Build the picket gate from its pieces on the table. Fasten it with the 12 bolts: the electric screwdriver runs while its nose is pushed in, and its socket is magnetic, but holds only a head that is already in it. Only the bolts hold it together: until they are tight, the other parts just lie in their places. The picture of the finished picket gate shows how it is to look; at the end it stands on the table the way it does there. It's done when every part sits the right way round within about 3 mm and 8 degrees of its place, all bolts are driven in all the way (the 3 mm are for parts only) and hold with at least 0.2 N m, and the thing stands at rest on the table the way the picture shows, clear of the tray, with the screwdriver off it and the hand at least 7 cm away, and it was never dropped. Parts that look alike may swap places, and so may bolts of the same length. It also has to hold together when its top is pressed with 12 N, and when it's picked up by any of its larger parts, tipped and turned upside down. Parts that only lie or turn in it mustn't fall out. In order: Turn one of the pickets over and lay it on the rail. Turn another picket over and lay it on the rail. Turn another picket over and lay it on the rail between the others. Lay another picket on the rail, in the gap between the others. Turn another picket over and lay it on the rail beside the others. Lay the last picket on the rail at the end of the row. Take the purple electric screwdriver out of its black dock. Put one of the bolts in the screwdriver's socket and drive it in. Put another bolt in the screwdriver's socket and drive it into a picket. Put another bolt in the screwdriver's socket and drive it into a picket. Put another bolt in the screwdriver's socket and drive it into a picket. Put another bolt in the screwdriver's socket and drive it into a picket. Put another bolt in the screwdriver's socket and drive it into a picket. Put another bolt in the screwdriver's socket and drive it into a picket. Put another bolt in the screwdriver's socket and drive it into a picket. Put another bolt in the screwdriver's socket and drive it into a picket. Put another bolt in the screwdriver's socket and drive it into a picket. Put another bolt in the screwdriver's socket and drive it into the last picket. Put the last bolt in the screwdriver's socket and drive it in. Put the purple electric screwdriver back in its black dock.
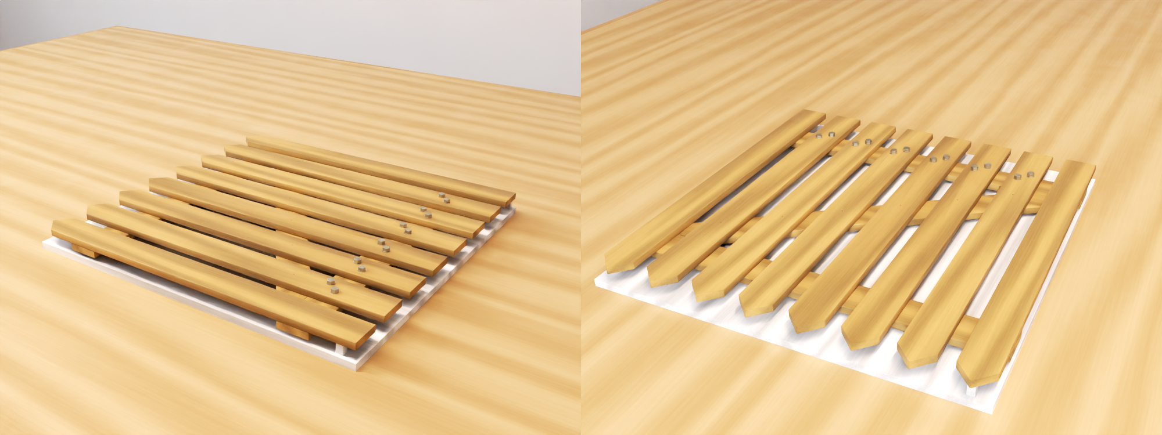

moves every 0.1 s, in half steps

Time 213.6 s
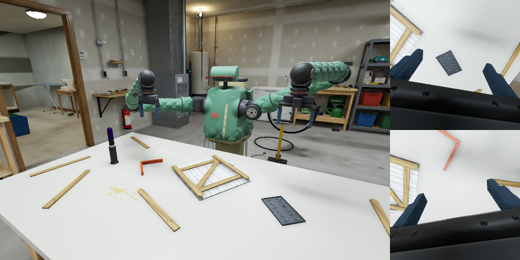C518 R439569509500600500413500550110e385567610 L611562445500600500588500452110e707509529

R499498504 L499496504
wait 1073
R500496502 L500494502
R500488502 L500488502
R500478502e503484492 L499478504e490476490
R499468504e501472494 L499466504e490462490
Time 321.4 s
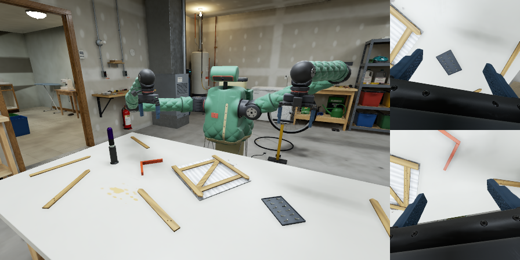C518 R439567508500600500413500550110e385566610 L611560445500600500588500452110e707508529

R499456504e501462494 L499456504e490450490
R499452504e503458492 L501452504e488448490
R500442502e503448492 L500440502e488438490
R500436502e503440492 L499434504e488432488
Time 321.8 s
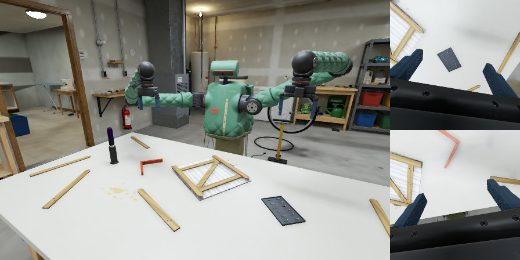C518 R439557508500600500413500550110e385555610 L611550445500600500588500452110e706497529

R499430504e501436492 L499428504e490426486
R499424504e501432492 L499424504e493420484
R499422504e501428492 L499422504e495412481
R499424504e500430490 L499424504e498410477
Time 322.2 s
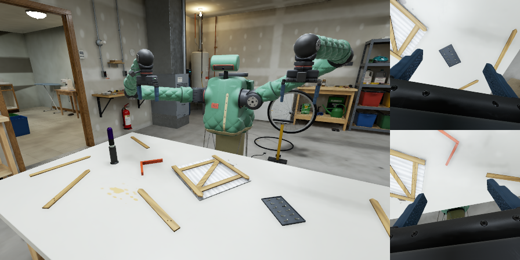C518 R439544508500600500413500550110e385540610 L611537445500600500588500452110e705484531

R500424502e500430490 L499420504e501406474
R500424502e498430489 L499422504e505404470
R499428504e496434489 L500428502e510406465
R499436504e496442489 L499436504e513410462
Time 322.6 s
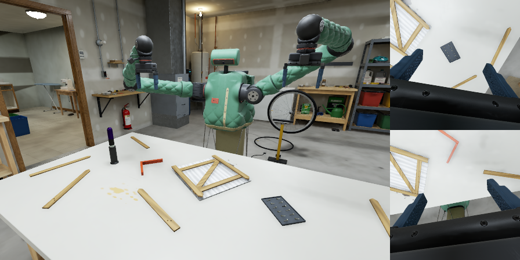C518 R439526508500600500413500550110e386525610 L611519445500600500588500452110e703470532

R499444504e494448487 L499442504e515414460
R499452504e494456487 L499448504e515418458
R499460504e494464487 L499458504e518426456
R499470504e494474487 L499470504e517438458
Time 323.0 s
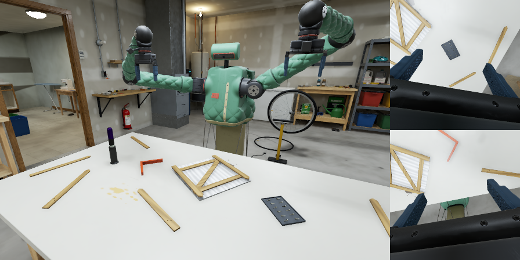C518 R439516508500600500413500550110e386515611 L611509445500600500588500452110e703460533

R499480504e494486487 L499480504e515450458
Le513464462
Re498502489 Le510474467
Le503482474
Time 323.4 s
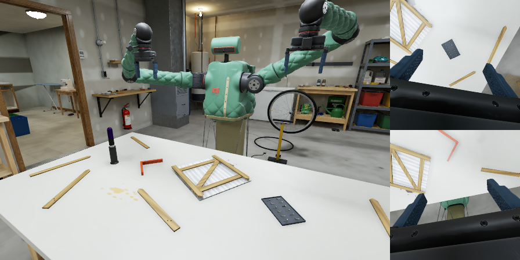C518 R439514508500600500413500550110e385512610 L611507445500600500588500452110e706455530

Re502508488
hold
hold
hold
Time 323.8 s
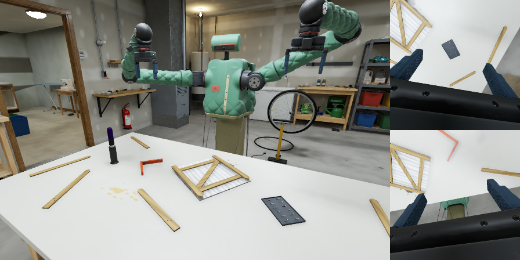C518 R439515509500600500413500550110e385513610 L611507445500600500588500452110e707455529

hold
hold
R500496502
hold
hold
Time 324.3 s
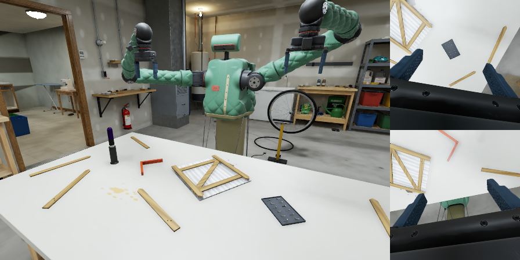C518 R439514508500600500413500550110e385512610 L611507445500600500588500452110e707455529

hold
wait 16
L498500502498500500500
L492504497496498501500
L487510492494496501500
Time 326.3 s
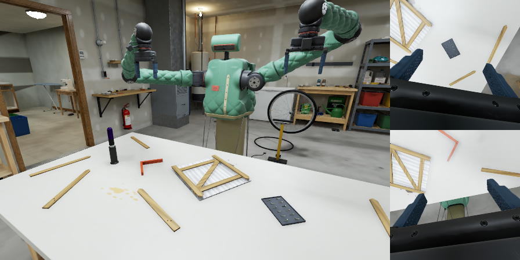C518 R439514508500600500413500550110e385512610 L611508444500600499588500452110e706455529

L480516486491496503500
L474522483489496504500e476484477
L469528478487496506500
L464534473485494505500
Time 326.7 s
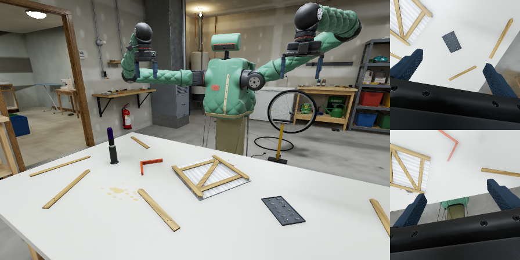C518 R439514508500600500413500550110e385512610 L606513440497600492589499455110e704453527

L460540473483494507500e466490474
L453542469480494509500
L448544471480496513500e460488471
L442546472479496515500
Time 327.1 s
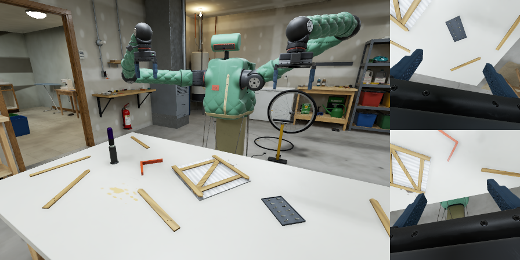C518 R439514508500600500413500550110e385512610 L597522434493598480591498459110e699451523

L436550473479498517500e456492464
L431554476480500519500e452494461
L426554481482502521500e452496461
L423556489482504523500e450498459
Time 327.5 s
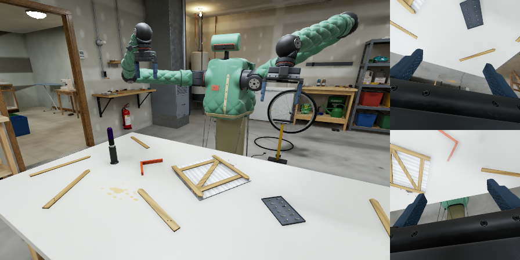C518 R439514508500600500413500550110e385512610 L582535427480592466591505460110e692449517

L415556497483506527500e449500457
L410550503486506532500e449504455
L408540506490506537500e449508455
L404532514495506540500e449512455
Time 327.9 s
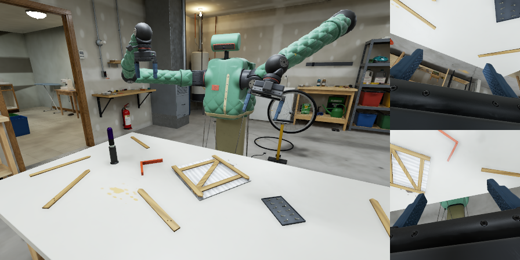C518 R439514508500600500413500550110e385512610 L563547426460582458587520455110e684449511

L402530524499508542500e447516454
L402530536503510543500e447518454
L408528549509514544500e449520455
L412526564513518543500e447520454
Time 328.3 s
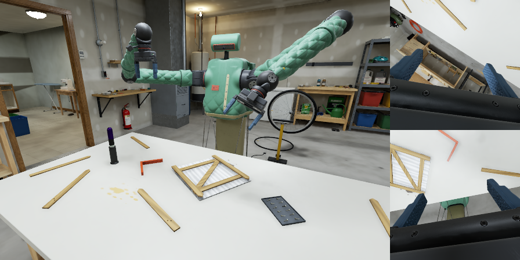C518 R439514508500600500413500550110e385512610 L545553431437568463576543451110e675451504

L420524573517518542500e445520456
L424526584521520540500e440520457
L431524594526522537500e432514460
L442518598529524533500
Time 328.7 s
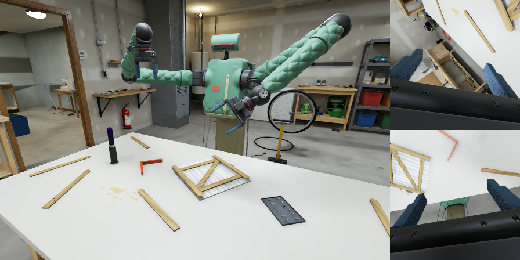C518 R439514508500600500413500550110e385512610 L527560448414549484550571450110e668456497

L452516601531526532500e436514462
L462512601534528528500
L473510599534528524500
L481506596535528522500
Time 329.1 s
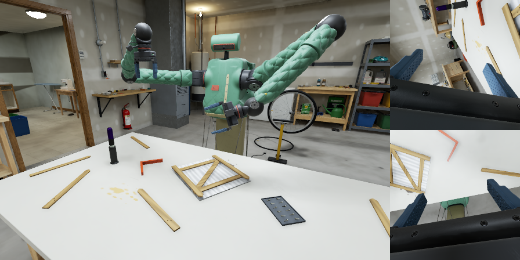C518 R439514508500600500413500550110e385512610 L519563469405531511525590463110e659459491

L489504587531524518500
L496502582532524516500
L499498575528524513500
L504498568527522511500
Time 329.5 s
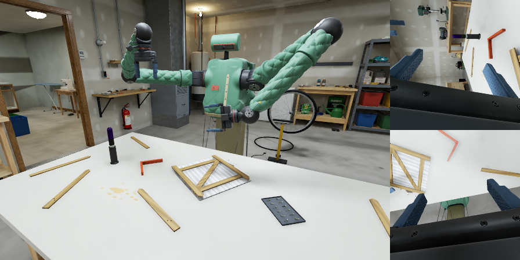C518 R439514508500600500413500550110e385512610 L517564486407515533509598482110e653463487

L506498560525520510500
L508498550521518508500
L507496540517514505500
L507496532511510504500
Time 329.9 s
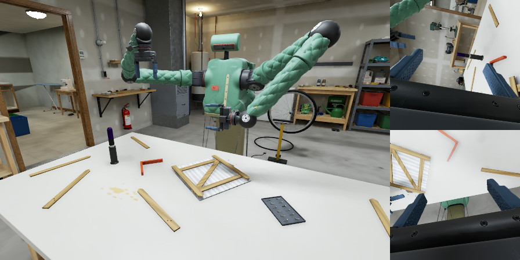C518 R439514508500600500413500550110e385512610 L518564495411504545502600495110e650466484

L506496523508508503500
L504496515506506501500
L503498507
hold
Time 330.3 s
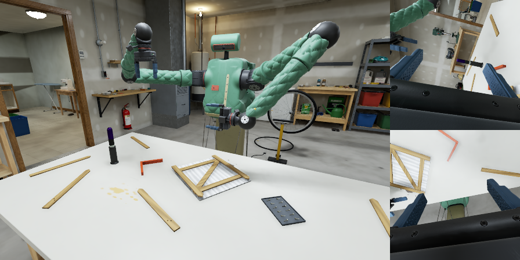C518 R439514508500600500413500550110e385512610 L520564499413500550501600501110e649467484

hold
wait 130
L502496500498500502500
L505494497
L507494493496500501500
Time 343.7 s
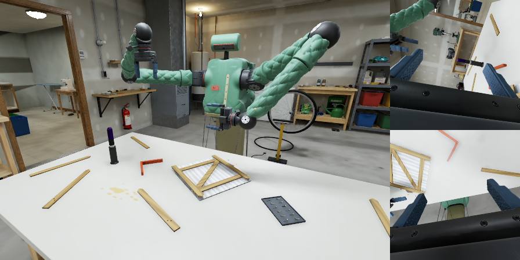C518 R439514508500600500413500550110e385512610 L520564499413500550500600500110e649467484

L508492489491500503500
L511490486489500504500
L515486482489500504500
L518486479487498504500
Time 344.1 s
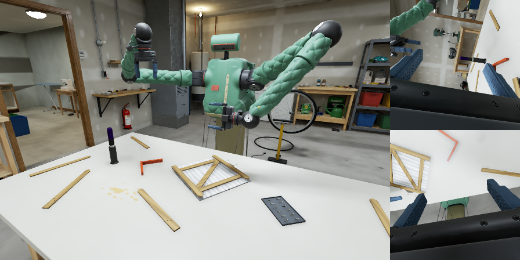C518 R439514508500600500413500550110e385512610 L523562495413501549497600493110e652466485

L521486475485498505500e504494503
L526484470483500505500
L528482468481500507500
L531480465479500506500
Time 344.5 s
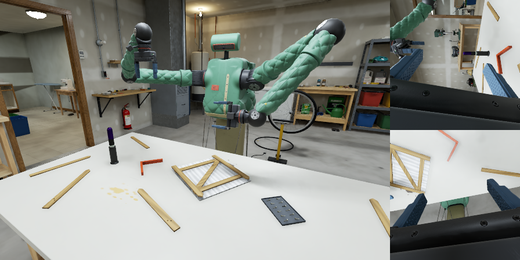C518 R439514508500600500413500550110e385512610 L528559488413504548493598479110e657463488

L535478463479500506500
L539476460476500508500
L542476459474500508500
L546476457470500507500e522490514
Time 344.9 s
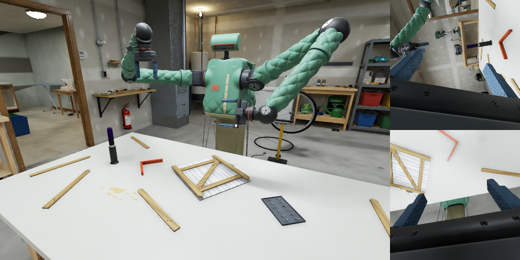C518 R439514508500600500413500550110e385512610 L537555478412508547488592462110e666461492

L548474456470500507500
L553474454470500507500
L557474453468500507500
L561472452466500508500
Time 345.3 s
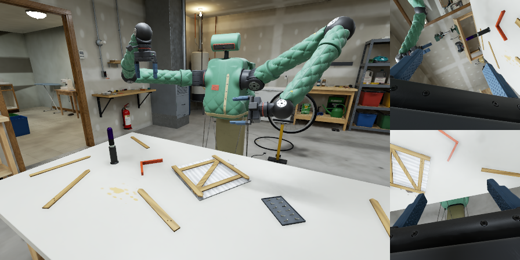C518 R439514508500600500413500550110e385512610 L549550468412514545483580442110e675459498

L563472454466500508500e529500519
L569474451464500506500
L573474452464500506500
L577476453462502506500
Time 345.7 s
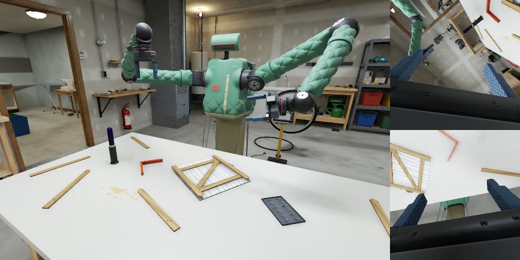C518 R439514508500600500413500550110e385512610 L564545457411520540479561424110e686458506

L579478455463502504500
L583480456463502504500
L587482456463502504500
L591486457461502503500
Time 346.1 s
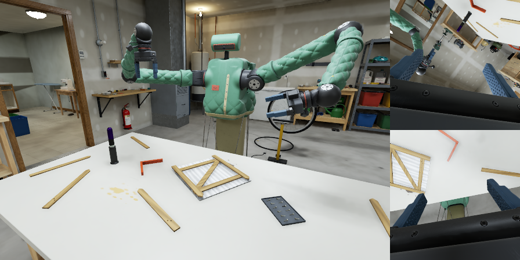C518 R439514508500600500413500550110e385512610 L582542446410528535477537410110e697460514

L592488459461502501500
L596492462462504499500
L596496462462504499500e539534519
L598500462462504499500
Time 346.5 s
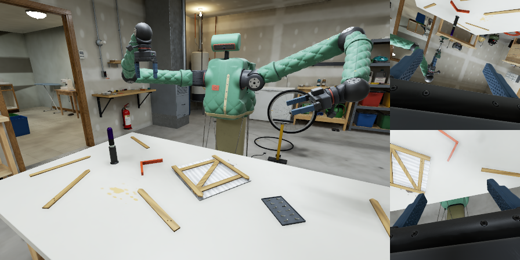C518 R439514508500600500413500550110e385512610 L603542437411536527475510404110e708465522

L599506467464504498500e540546517
L599510469464506498500
L597516470464506496500e534550512
L594520472465506494500e532552512
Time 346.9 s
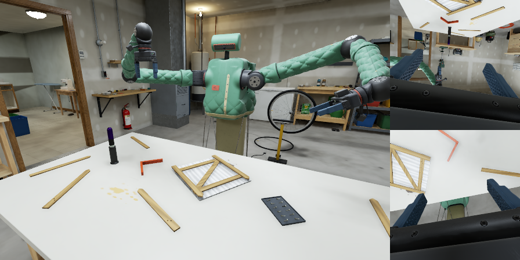C518 R439514508500600500413500550110e385512610 L624545429413545520471485406110e718474528

L594524474467506494500e531556509
L589530477468506494500e527560507
L587536477467508492500e526564504
L585542476469510491500e522570500
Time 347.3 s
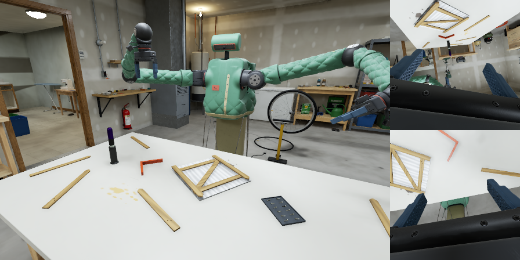C518 R439514508500600500413500550110e385512610 L643552423416553513465465413110e725484533

L581544478471510491500e521572498
L575548479471510489500e519578497
L568552481471510489500e515580495
L562554480473512489500e510584492
